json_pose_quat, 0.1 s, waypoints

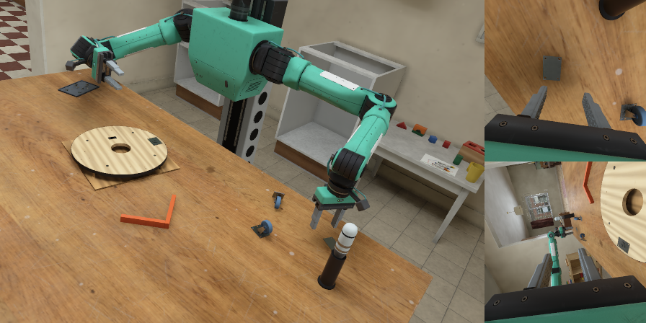R 566 -41 231, 0 99 -16, -1 -16 -99, 45. L 405 733 64, 0 -1 -100, 85 -53 1, 60. Base. Camera 1305 999 752, -71 -47 -52, -63 75 19
{"right": {"position": [0.566, -0.041, 0.231], "rotation": [0.646, -0.763, 0.004, 0.002], "gripper": 0.045}, "left": {"position": [0.405, 0.733, 0.064], "rotation": [0.004, 0.875, 0.483, 0.000], "gripper": 0.060}, "base": [0.000, 0.000, 0.000]}

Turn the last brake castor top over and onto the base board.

{"right": {"position": [0.566, -0.041, 0.232], "rotation": [0.643, -0.766, 0.007, 0.005]}, "left": {"position": [0.397, 0.770, 0.052], "rotation": [0.001, 0.857, 0.515, 0.001], "gripper": 0.061}, "base": [-0.001, -0.001, 0.000]}
